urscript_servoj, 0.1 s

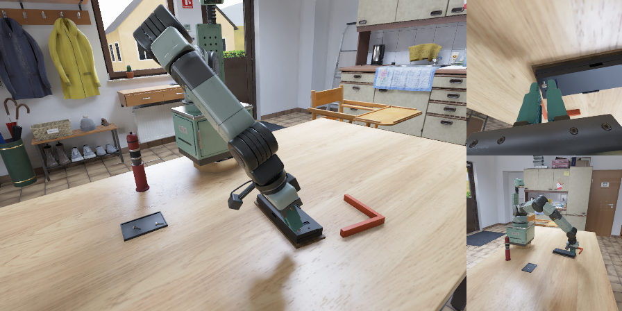R joints 44 71 40 84 -21 38 -85, 543 -115 823, 10 42 -90, -97 22 0, 14. Camera 888 -491 1195, -78 50 -37, 56 82 -6
servoj([0.7600, 1.2393, 0.7026, 1.4715, -0.3722, 0.6716, -1.4898])
rq_move(216)

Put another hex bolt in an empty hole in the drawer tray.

servoj([0.7600, 1.1323, 0.6462, 1.5734, -0.3437, 0.5902, -1.3502])
